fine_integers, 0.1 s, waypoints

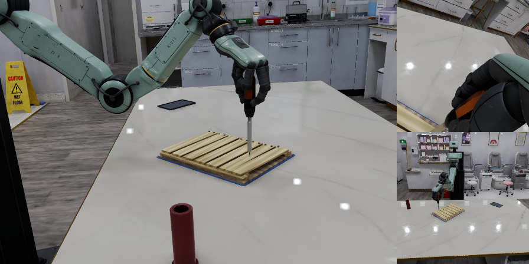R 767 -3 200, 0 1 -100, 86 -51 0, 19, tips 20 37 148, 32 73 149, 9 78 149, -13 51 67. Base. Camera 870 -999 445, -23 92 -32, 97 22 -5
76650,-301,19997,-27225,-15484,-110,1852,2045,3747,14833,3193,7263,14949,859,7755,14867,-1331,5114,6702,0,0,0

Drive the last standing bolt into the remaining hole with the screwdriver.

76624,-347,20091,-27135,-15433,-232,425,2515,7544,13133,2795,5396,14231,731,5870,13981,-1327,5065,6786,0,-3,-1
